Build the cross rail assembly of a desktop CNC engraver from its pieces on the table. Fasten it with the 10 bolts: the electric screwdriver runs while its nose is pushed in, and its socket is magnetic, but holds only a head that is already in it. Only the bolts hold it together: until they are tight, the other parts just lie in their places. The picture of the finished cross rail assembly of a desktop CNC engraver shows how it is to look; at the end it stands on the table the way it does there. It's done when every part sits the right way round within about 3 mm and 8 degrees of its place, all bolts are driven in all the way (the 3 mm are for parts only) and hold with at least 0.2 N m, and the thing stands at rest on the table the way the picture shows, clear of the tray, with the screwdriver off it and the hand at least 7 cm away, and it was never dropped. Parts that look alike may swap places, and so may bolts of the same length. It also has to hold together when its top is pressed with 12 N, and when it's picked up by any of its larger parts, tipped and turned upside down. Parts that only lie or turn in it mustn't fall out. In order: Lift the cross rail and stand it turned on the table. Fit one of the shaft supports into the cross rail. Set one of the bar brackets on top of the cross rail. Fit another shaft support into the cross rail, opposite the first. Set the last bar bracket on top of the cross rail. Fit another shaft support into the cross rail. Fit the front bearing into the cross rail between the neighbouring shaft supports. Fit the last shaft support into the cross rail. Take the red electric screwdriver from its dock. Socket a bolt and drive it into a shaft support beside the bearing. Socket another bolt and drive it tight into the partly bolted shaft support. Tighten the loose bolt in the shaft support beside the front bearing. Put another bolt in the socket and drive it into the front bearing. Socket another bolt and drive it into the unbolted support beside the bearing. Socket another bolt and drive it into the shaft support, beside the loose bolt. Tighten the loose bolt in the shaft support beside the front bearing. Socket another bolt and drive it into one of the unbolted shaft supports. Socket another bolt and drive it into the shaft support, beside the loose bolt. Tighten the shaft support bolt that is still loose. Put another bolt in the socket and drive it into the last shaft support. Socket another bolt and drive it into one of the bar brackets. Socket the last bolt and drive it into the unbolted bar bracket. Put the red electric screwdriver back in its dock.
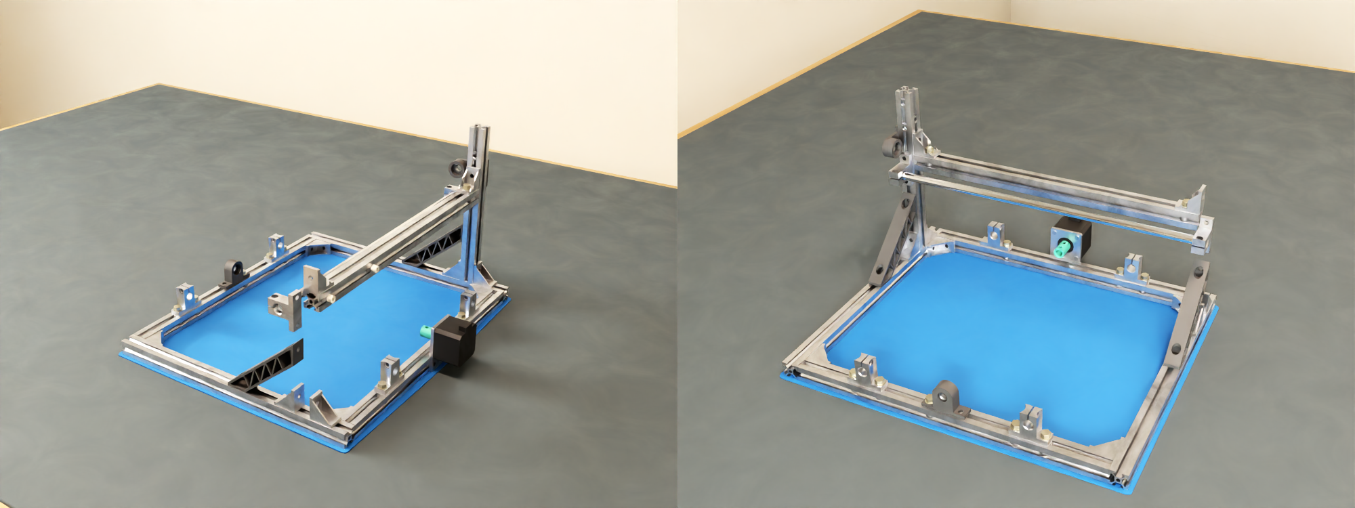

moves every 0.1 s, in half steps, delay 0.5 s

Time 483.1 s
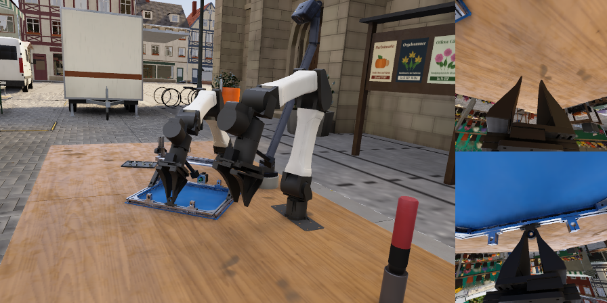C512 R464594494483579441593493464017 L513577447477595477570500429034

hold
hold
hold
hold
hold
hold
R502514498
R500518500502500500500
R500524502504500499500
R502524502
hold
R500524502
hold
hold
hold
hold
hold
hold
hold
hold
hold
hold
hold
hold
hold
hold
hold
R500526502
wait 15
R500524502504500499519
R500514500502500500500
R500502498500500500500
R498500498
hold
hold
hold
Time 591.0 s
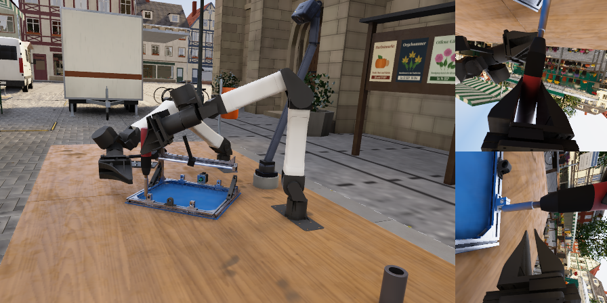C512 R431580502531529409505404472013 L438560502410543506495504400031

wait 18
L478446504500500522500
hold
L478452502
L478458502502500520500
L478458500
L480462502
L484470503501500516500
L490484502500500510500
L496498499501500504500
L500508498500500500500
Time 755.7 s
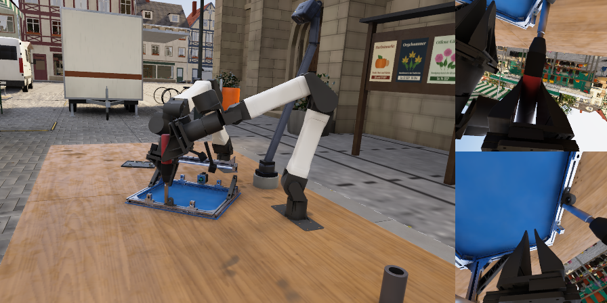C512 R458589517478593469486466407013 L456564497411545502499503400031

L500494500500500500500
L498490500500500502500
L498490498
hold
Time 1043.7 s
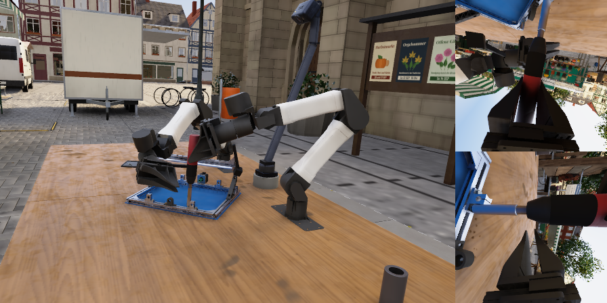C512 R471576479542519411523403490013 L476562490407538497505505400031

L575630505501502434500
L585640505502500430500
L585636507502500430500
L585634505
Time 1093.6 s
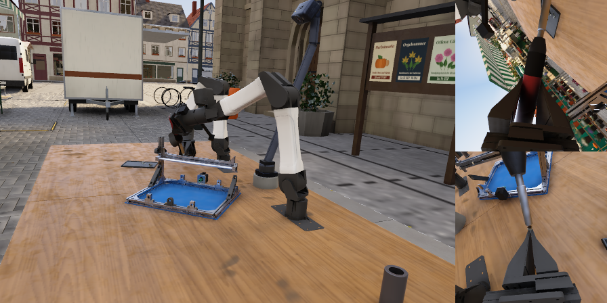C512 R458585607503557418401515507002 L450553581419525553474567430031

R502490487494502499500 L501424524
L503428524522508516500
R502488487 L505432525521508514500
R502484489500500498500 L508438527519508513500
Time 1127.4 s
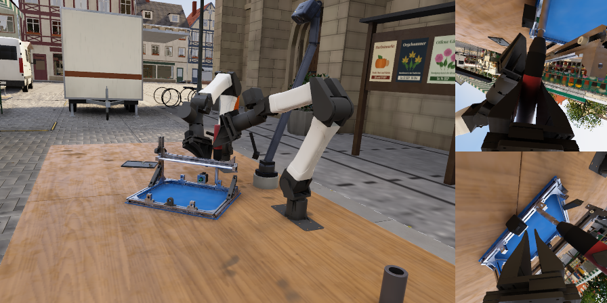C512 R488581558514580441560446441013 L492561549413544524475503403031

L488468513510498510500
L490476510508498509500
L493486506505498505500
L496496501502498502500
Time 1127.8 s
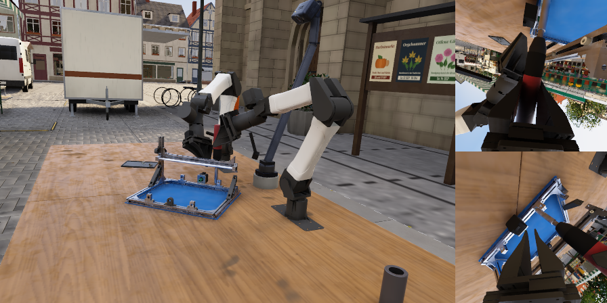C512 R488581558514580441560446441013 L492561549413543524475503403031

L500504500500500500500
L502506500498500498500
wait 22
L500504500500500500500
L496482503507498505500
L494452509517498513500
L492444510519498514500
L492446510517498515500
hold
hold
hold
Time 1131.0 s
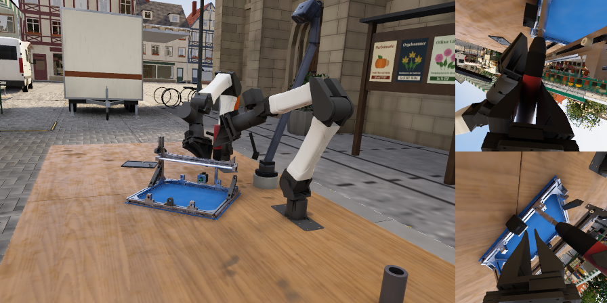C512 R488581558514580441560446441013 L492560549413543524475504403031

hold
hold
hold
hold
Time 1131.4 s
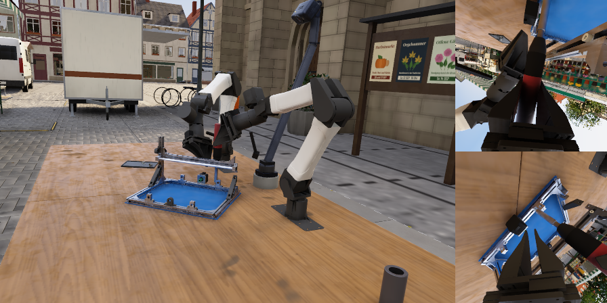C512 R488581558514580441560446441013 L492560549413542525475504403031

hold
hold
hold
hold
hold
hold
hold
hold
hold
hold
hold
hold
hold
L488454511
L485454507515496513500
L483456506515494513500
L483456506
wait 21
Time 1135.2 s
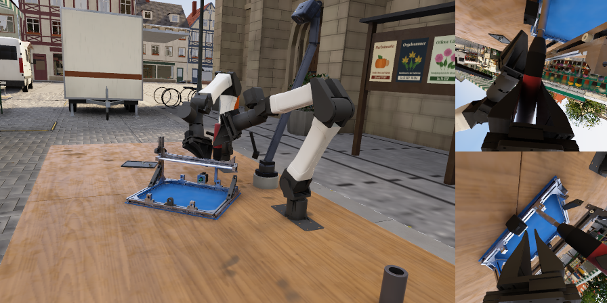C512 R488581558514580441560446441013 L492560549412542524475504403031

hold
hold
hold
hold
hold
hold
L484456509
hold
hold
L483456507
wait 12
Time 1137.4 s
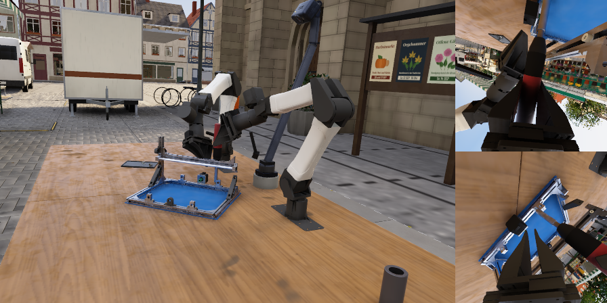C512 R488581558514580441560446441013 L492560549412542524475504403031

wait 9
L483456507
hold
hold
L483456507
hold
hold
L483456507
hold
hold
hold
hold
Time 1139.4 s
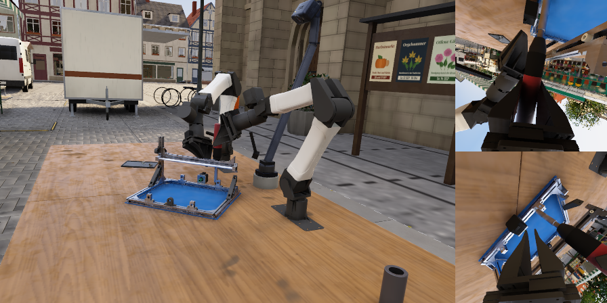C512 R488581558514580441560446441013 L492560549412542524476504403031

hold
hold
hold
hold
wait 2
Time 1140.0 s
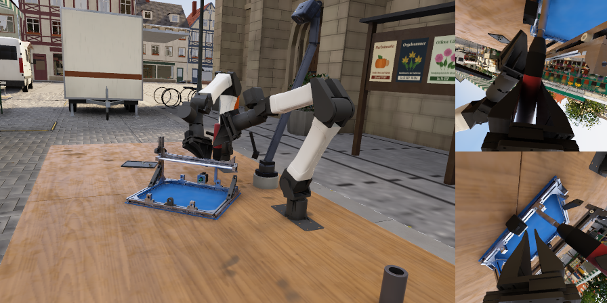C512 R488581557514580441560446441013 L492560549412542524476504403031

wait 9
L487458507
L491462506513498512500
L493464504
L491462504515496513500
L491462504517496515500
hold
L487460507
hold
L487462509515498511500
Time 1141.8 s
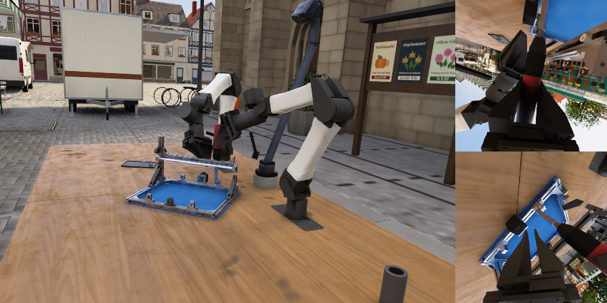C512 R488581557514580441560446441013 L492560548412542524475504403031

L489470508510498510500
L493480506507498507500
L496492501503498504500
L498498500502500502500
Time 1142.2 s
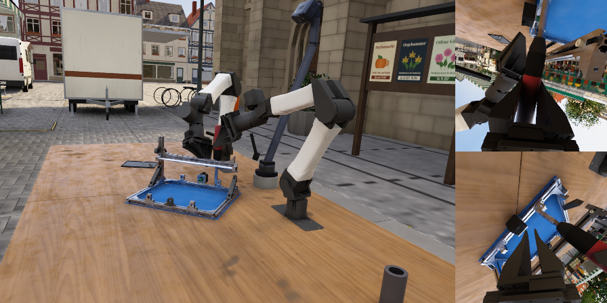C512 R488581557514580441560446441013 L493561548412541524476505403031

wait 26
L502504500500500500500
L505518497495500495500
L512538487488502490500
L520566476478502482500
L532592467470504473500
L544614456460506465500
L549624451458506462500
L551624449458506462500
L553622448458506462500
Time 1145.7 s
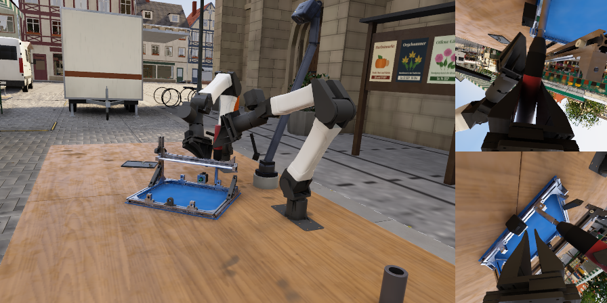C512 R488581557514580441560446441013 L493561548412542524475504403031

hold
L552622447
L554622446
hold
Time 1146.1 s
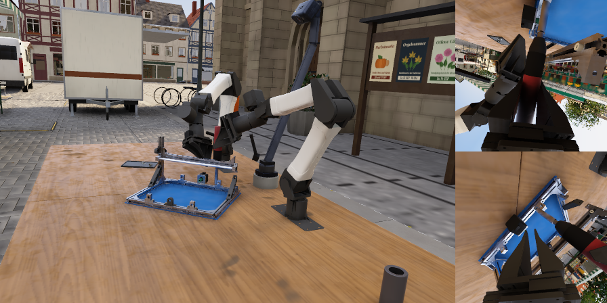C512 R488581557514580441560446441013 L493562548413543524475503403031

hold
hold
hold
hold
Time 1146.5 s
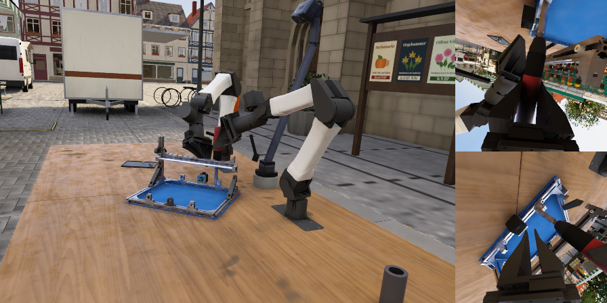C512 R488581557514580441560446441013 L493563548413543524475503403031

L554620446
L549606451463506467500
L536578466472504475500
L522546477485502485500
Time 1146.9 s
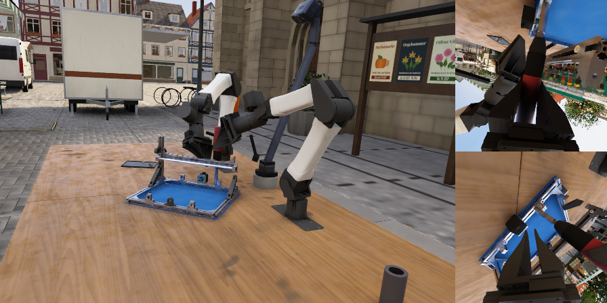C512 R488581557514580441560446441013 L493563548413543524475503403031

L508512490495500495500
L504494499500500500500
L502494500500500500500
hold
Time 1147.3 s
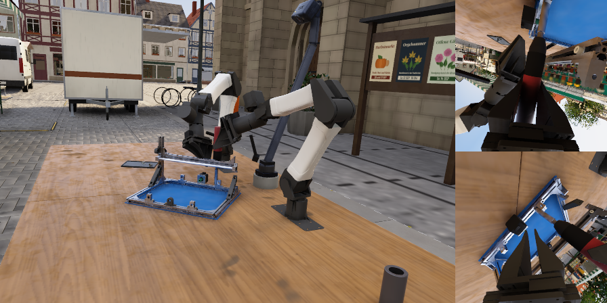C512 R488581557514580441560446441013 L493562548413542524475503403031

hold
hold
hold
hold
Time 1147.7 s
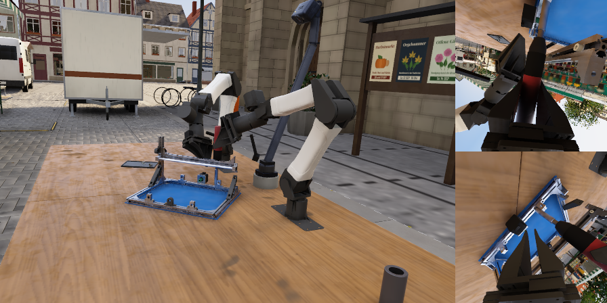C512 R488581557514580441560446441013 L493562548412542524476505403031

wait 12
L500492500500500502500
L497482505505500505500
L494468509508500509500
L490458510510500510500
L486452511513498512500
L486446511
L486442513
L484436513
L484428513
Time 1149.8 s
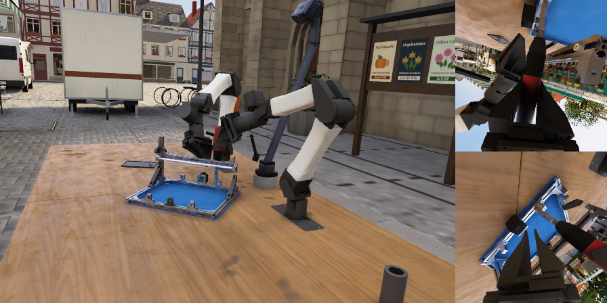C512 R488581557514580441560446441013 L493561548412541524476505403031

L486420511
L484418511
L484422509
L483424507
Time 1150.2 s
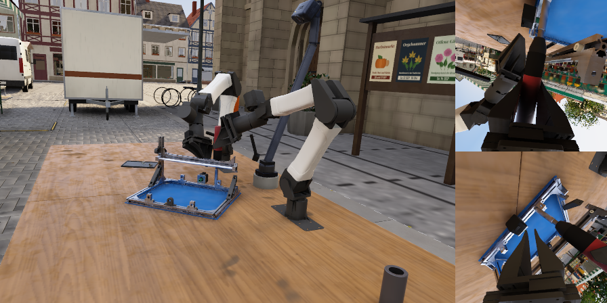C512 R488581557514580441560446441013 L492561548412542524476504403031

L483430507
L483436507
L486444509
L486448509
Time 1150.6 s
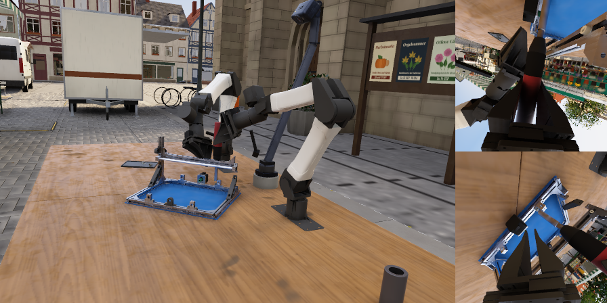C512 R488581557514580441560446441013 L492557548412542524476504403031

hold
hold
hold
hold
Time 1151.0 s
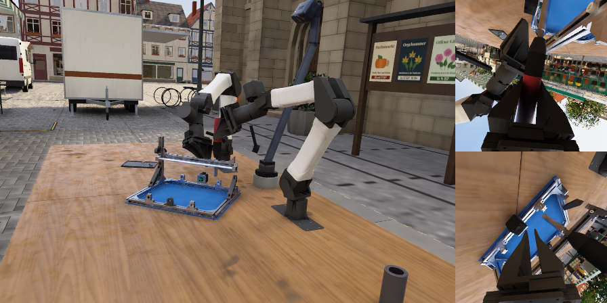C512 R488581557514580441560446441013 L492553548412542524476504403031

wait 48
R494500499 L486454509
R486502501502500502497 L486456509515498513500
R471506510507500505507
R457508519512502508500
R435514534517502513500 L484454511517498513500
R416518550524500516500 L481448516519498514500
R407522566529498514500 L477438525526498515500
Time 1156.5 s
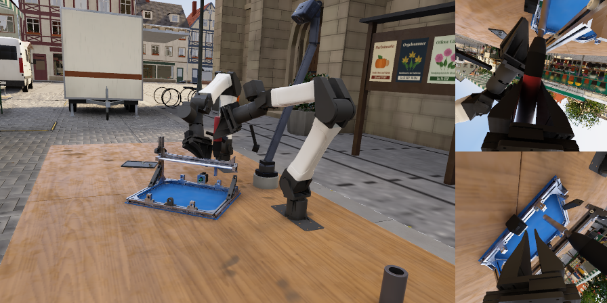C512 R488581558514580441561446441013 L492553548412542524476505403031

R406524578533496514500 L469428537532500516500
R407520586533496510500 L458414553542502516500
R410516588532496508500 L444398568550506516500
R407512586530498506500 L429394582557506517500
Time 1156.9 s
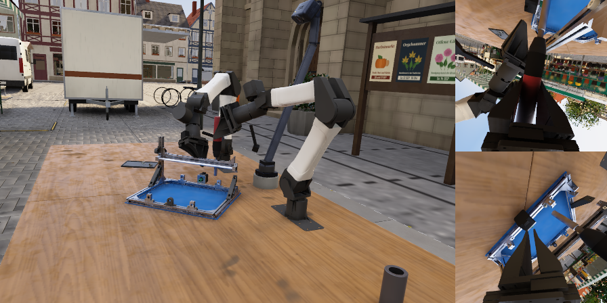C512 R480583562510584447563454437010 L491553548412542524476505403031

R405512585526498507500 L414396591560506514500
R400514581524502505500 L403410595560504512500
R398516580522502506500 L396424592557502511500
R397518586519504504500 L389434586557502511500
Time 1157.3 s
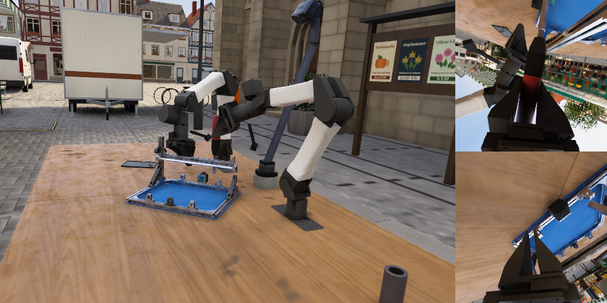C512 R465587575504593464567471432010 L489551552413539529474514404031

R403518593519504502500 L385438576557504511500
R412518597518504500500 L385440566555504511500
R421518596520502500500 L389442557553504512500
R432516597518502498500 L403440546547504513500
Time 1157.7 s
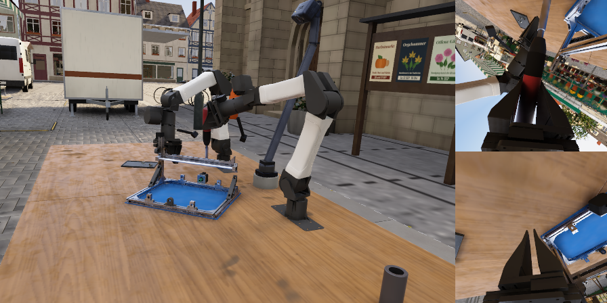C512 R448590589500597478568484429010 L477546566415533540472536411031

R440516598518502496500 L420438537542504514500
R447512590514504499500 L442430526534502518500
R454510575510504500500 L461424518
R470506551
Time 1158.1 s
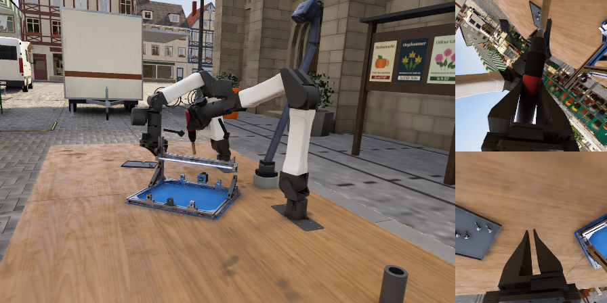C512 R432593604497599488567493426010 L461548577417527548473556422031

R480506531504502499500
hold
R496502509502500500500
hold
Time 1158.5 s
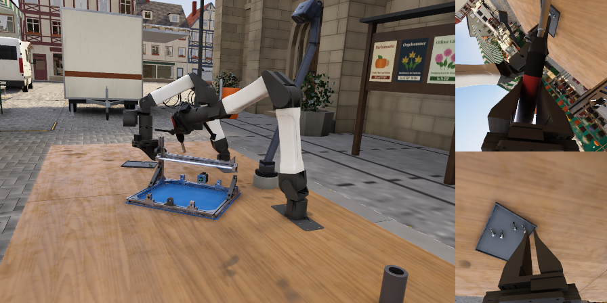C512 R422595619497600498566500425010 L450552581418524552475566429031

hold
hold
hold
hold
